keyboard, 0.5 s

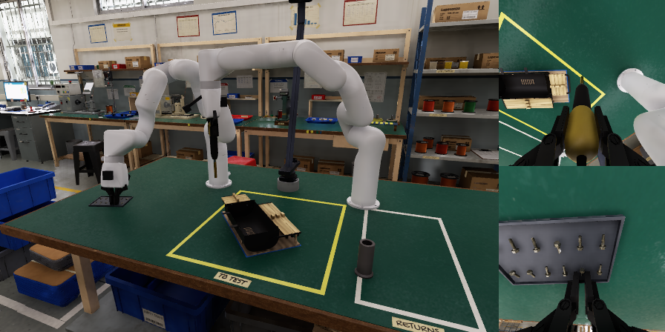R -568 499 1157, -3 97 -25, 99 0 -13, 8. L -141 212 1139, 0 100 1, -30 0 96, 35. Camera 530, -1 30 95, 100 2 0

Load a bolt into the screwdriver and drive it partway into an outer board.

R> r1 x8 L> x35
